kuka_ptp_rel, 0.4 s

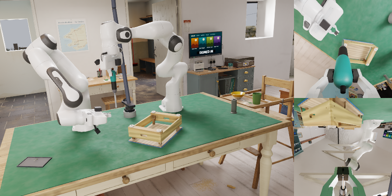R joints -96 36 73 157 50 60 28, 391 -263 178, -1 99 -12, -100 -1 -2, 2. L joints 12 34 67 79 -31 87 -58, 388 -210 422, 1 1 -100, -70 71 0, 35. Camera 1746 -580 650, -89 37 -27, 40 91 -6

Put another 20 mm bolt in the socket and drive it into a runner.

R: PTP_REL {A1 4.10, A2 2.66, A3 1.28, A4 1.31, A5 5.19, A6 -4.84, A7 -1.42}
R: GRIP(0.0)
L: GRIP(24.7)
